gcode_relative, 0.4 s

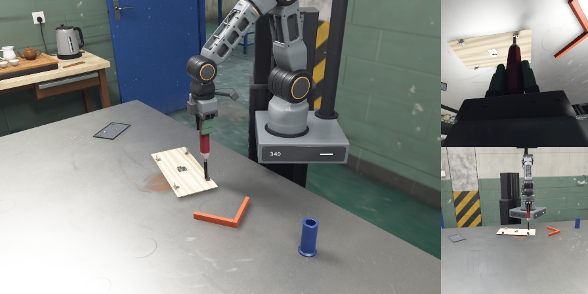R 233 -282 962, -1 0 -100, 87 50 0, 28. Base. Camera 1337 -185 1477, -88 -4 -47, -3 100 -2

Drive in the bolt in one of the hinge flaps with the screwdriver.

G91 G1 X-0.8 Y-0.3 Z-2.2 A0.0 B0.0 C0.0 S0.0
